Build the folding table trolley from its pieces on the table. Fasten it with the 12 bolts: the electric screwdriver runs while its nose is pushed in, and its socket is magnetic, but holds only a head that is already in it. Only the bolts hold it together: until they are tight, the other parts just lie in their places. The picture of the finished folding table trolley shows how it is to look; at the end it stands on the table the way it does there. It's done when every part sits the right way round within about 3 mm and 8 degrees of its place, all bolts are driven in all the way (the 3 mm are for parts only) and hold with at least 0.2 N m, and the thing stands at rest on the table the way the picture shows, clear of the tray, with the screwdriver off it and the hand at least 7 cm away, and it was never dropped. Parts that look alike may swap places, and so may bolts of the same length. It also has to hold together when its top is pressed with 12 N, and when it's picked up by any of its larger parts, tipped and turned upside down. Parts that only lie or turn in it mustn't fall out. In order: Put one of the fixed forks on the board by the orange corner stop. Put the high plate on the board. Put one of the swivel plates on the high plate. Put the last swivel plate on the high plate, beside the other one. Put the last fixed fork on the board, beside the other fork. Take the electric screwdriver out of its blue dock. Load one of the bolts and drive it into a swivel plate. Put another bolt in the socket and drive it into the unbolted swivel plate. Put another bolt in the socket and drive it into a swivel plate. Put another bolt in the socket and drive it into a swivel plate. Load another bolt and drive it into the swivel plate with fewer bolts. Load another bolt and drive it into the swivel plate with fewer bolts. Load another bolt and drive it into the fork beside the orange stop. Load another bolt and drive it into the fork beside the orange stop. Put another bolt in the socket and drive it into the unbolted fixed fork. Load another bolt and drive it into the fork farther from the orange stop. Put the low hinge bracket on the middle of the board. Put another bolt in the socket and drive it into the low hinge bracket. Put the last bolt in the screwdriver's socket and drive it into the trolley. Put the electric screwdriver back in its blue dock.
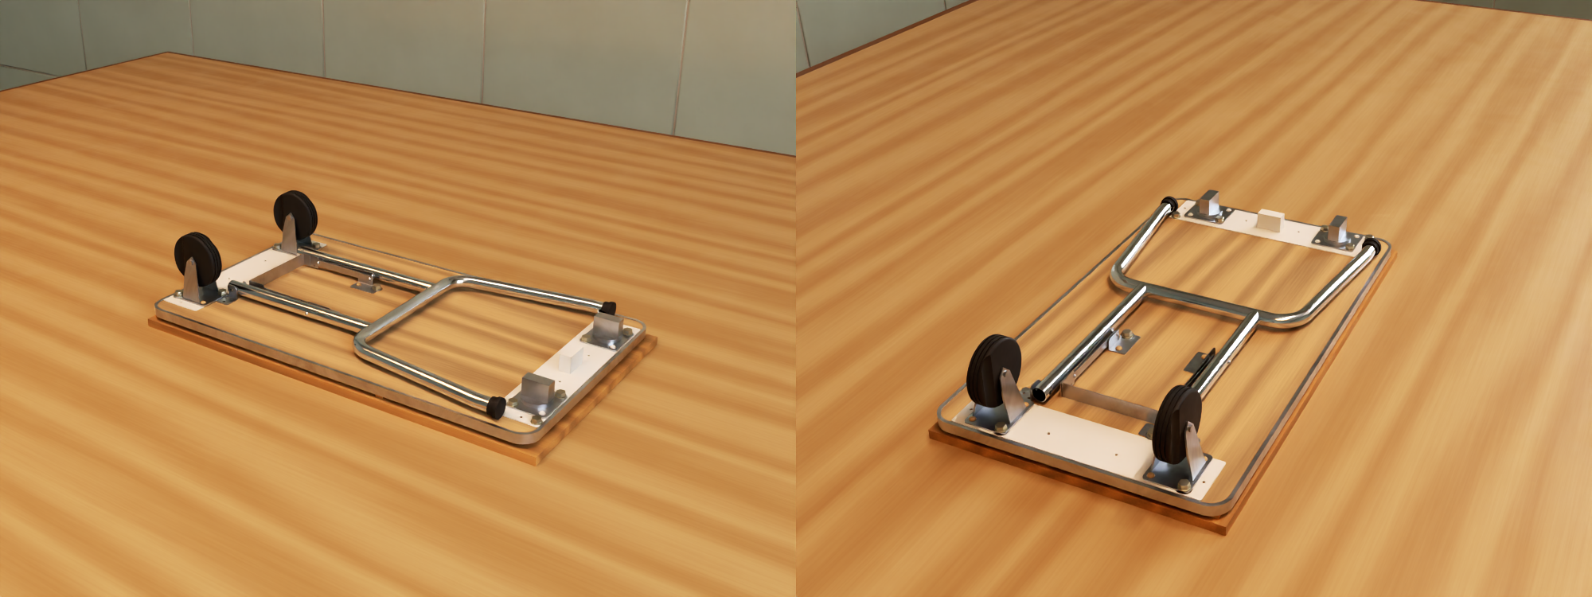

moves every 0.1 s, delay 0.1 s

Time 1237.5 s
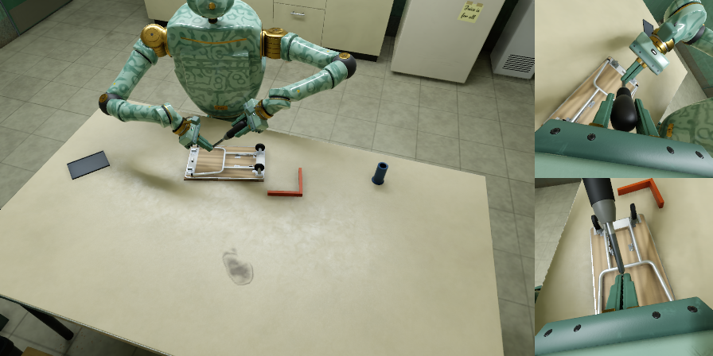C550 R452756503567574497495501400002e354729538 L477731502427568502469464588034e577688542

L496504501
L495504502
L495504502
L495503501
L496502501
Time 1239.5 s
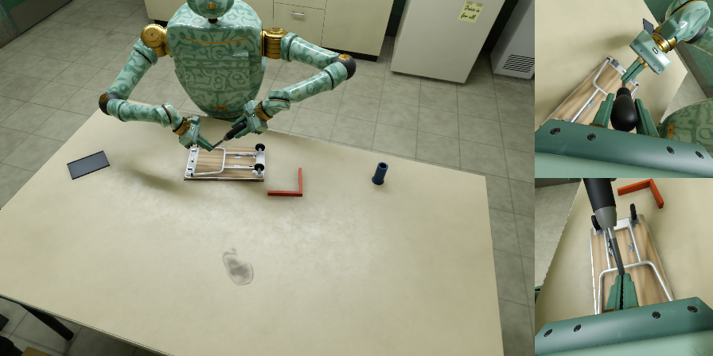C550 R452756503567574497495501400002e354729538 L476732502427568502469464588034e576689542

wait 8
R501499501500500500510
hold
hold
hold
hold
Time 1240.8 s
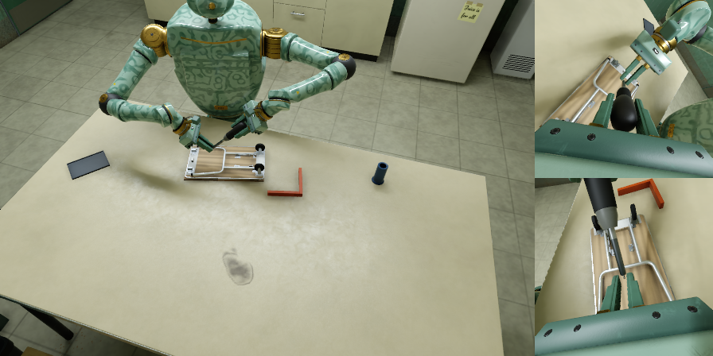C550 R452756503567574497495501400012e354729538 L476732502427568502469464588034e576689542

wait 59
L500499501
L502497501
R499499501 L505495501
R498497501 L508492501
R497495501 L510491502499501498500
R497494500 L511491503497503495500
R500495500500500500497 L510494504496504491500
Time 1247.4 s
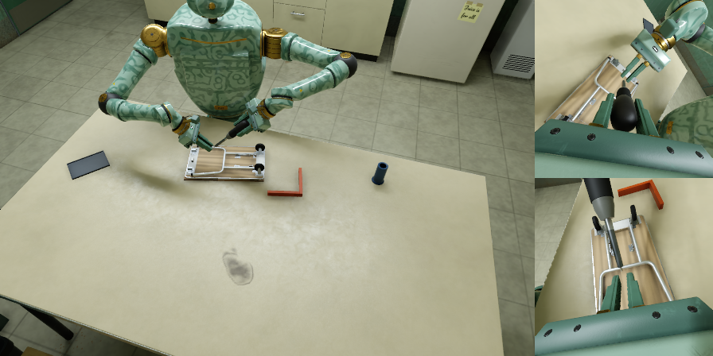C550 R452755503567574497495501400012e353728538 L479730502428569502469464588034e578688544

R507498500 L510499504495506488500
R517502500 L509502505494507487500
R528508499 L510502505493508486500e493484495
R534511499500500500497e528507491 L510501505494509485500
R533511500 L510501505494509484500e490485493
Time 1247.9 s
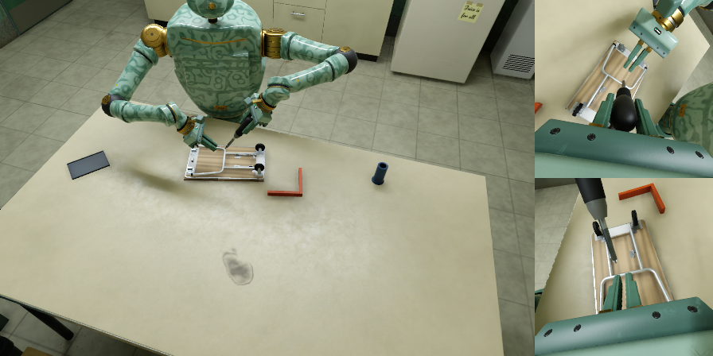C550 R458756503567574498495501400008e359729535 L485729505445583502473480594034e576682543

R527508501499500499506 L509500505494509485500
R518508500 L509502506496509485500
R510504499 L509501505497509485500
R504501500 L509500506497510485500
L509500506497510485500
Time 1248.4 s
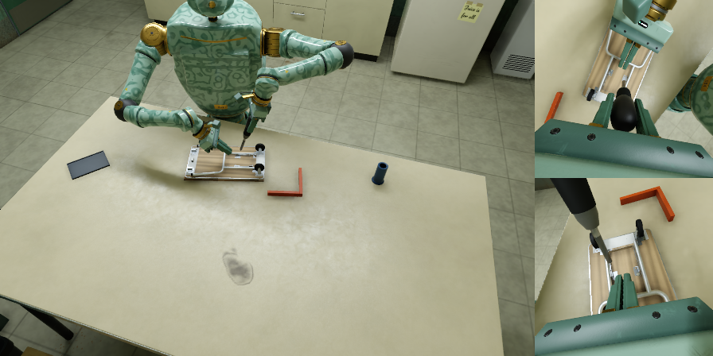C550 R471760502568573498496501400002e369732533 L490731507471596501486495599034e571674539

L508501505497509485500
L507503504498508487500
L505505504499506491500
L503506503499504494500
L502506502
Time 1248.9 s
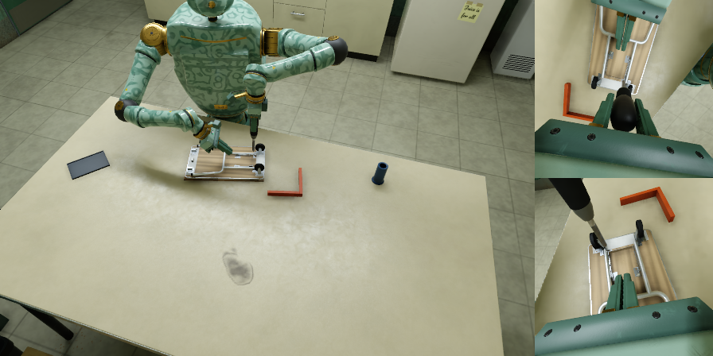C550 R471760502568573497495500400002e370732533 L494733510496600500501500600034e564669535

L500504501500501499500
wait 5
L500499501
hold
hold
hold
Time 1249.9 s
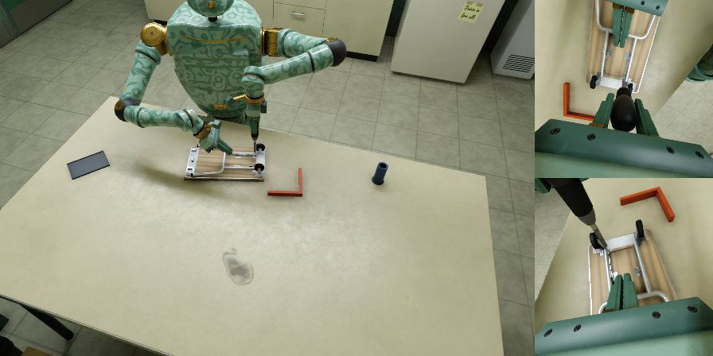C550 R471760502568573497495500400002e370732533 L495735510499600500504500600034e563669534

hold
hold
hold
hold
hold
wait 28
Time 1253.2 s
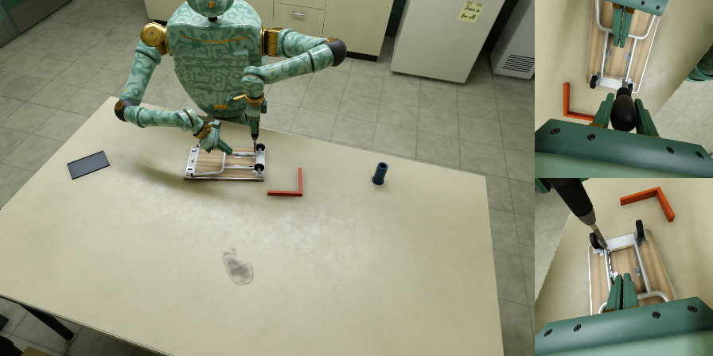C550 R471760502568573497495500400002e370732533 L495735510499600500504500600034e563669534

hold
hold
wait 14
L500500500
L501502500
L501505500
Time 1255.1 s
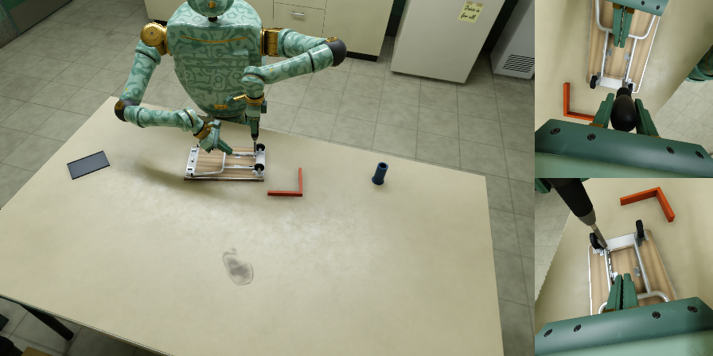C550 R471760502568573497495500400002e370732533 L495735510499600500504500600034e563669534

L500507500
L500506500
L500505501
L500504502
L500502501
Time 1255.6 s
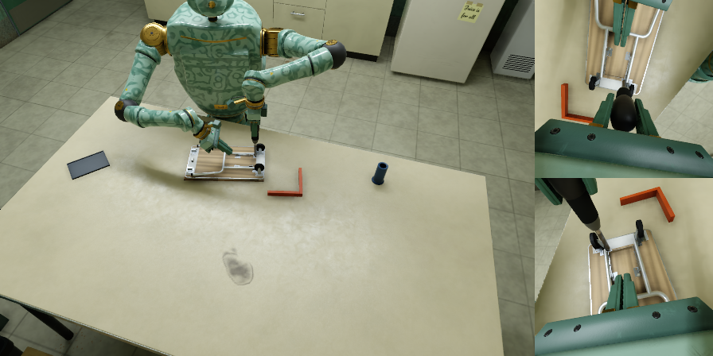C550 R471760502568573497495500400002e370732533 L495739510499600500504500600034e563671533

hold
L500499500
hold
L502499501
L501499502
L500499503
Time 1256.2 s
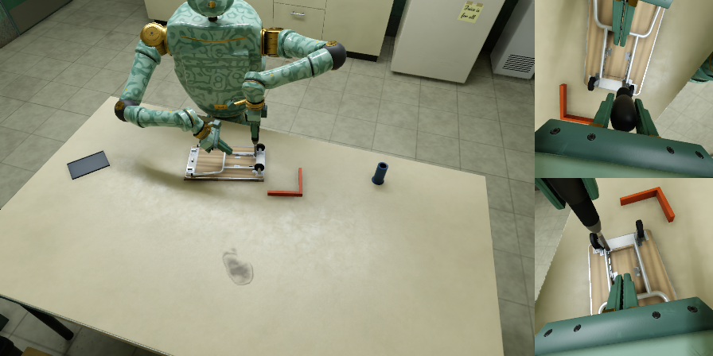C550 R471760502568573497495500400002e370732533 L495740510499600500504500600034e564672533

L498499502
L497498500
L498498499
L500498499
L501500500
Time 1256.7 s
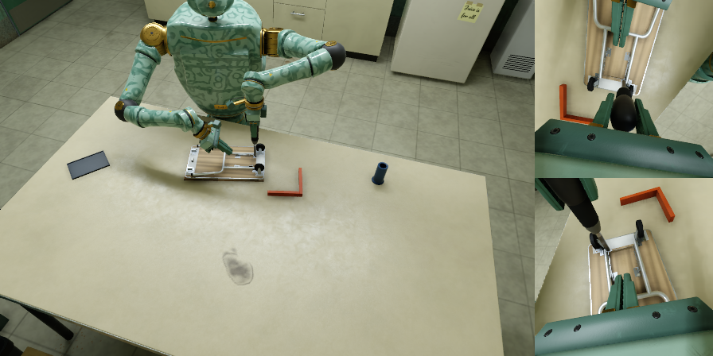C550 R471760502568573497495500400002e370732533 L495740510499600500504500600034e563672533

L501501501
hold
hold
hold
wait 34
R500496500
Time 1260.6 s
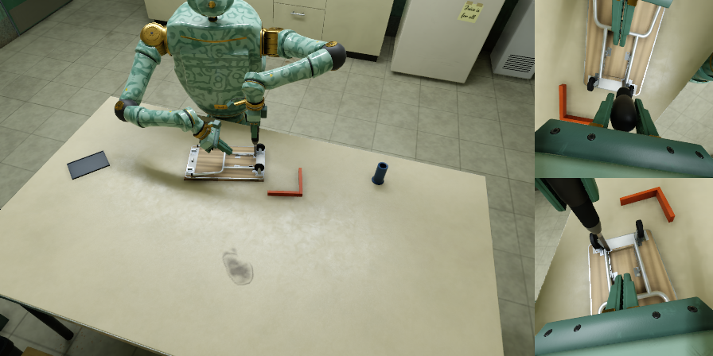C550 R471760502568573497495500400002e370732533 L495741510499600500504500600034e563672533

R500493499 L500500501
R500494500
R501499501 L500501501
R502506501 L500503501
R504513501 L500504501
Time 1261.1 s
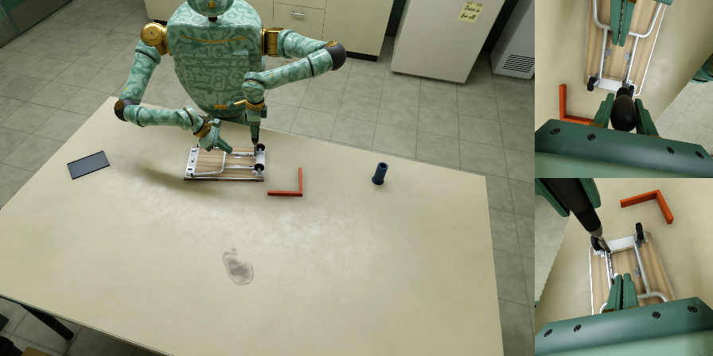C550 R471759502568573497495500400002e370731532 L495741510499600499504501600034e563672533

R505519500 L500504501
R506522499 L500505501
R505520499
R504516499 L500505500
R502510500
